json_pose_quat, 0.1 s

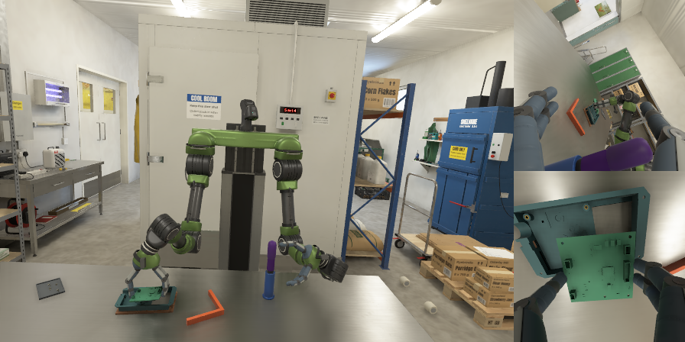R 580 -309 832, 15 9 -98, -6 99 9, 92, tips 0 -55 145, 12 54 147, -12 54 147. L 561 173 950, 50 -87 0, -43 -25 87, 118, tips 0 68 145, 12 -67 146, -12 -67 147. Base. Camera 1473 0 1433, -98 5 -17, 4 100 6
{"right": {"position": [0.580, -0.309, 0.832], "rotation": [0.074, -0.026, 0.996, 0.045], "gripper": 0.092, "thumb": [0.000, -0.055, 0.145], "index": [0.012, 0.054, 0.147], "middle": [-0.012, 0.054, 0.147]}, "left": {"position": [0.561, 0.173, 0.950], "rotation": [0.614, 0.706, 0.002, 0.353], "gripper": 0.118, "thumb": [0.000, 0.068, 0.145], "index": [0.012, -0.067, 0.146], "middle": [-0.012, -0.067, 0.147]}, "base": [0.000, 0.000, 0.000]}

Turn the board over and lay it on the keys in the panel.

{"right": {"position": [0.556, -0.324, 0.823], "rotation": [0.018, -0.045, 0.999, 0.020], "gripper": 0.077, "thumb": [0.000, -0.046, 0.146], "index": [0.012, 0.046, 0.147], "middle": [-0.012, 0.048, 0.147]}, "left": {"position": [0.561, 0.173, 0.949], "index": [0.012, -0.066, 0.146], "middle": [-0.012, -0.066, 0.146]}}
